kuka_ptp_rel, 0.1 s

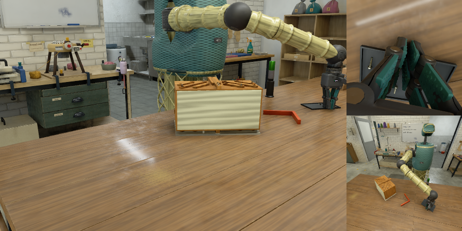R joints 92 7 67 73 98 69 94, 821 142 21, 1 -1 -100, -49 -87 0, 6. Torso joints 626. Base. Camera 1552 -1230 387, -79 54 -29, 56 83 -1

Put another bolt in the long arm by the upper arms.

PTP_REL {A1 0.09, A2 0.01, A3 0.03, A4 0.05, A5 0.06, A6 0.07, A7 0.01}
GRIP(5.9)
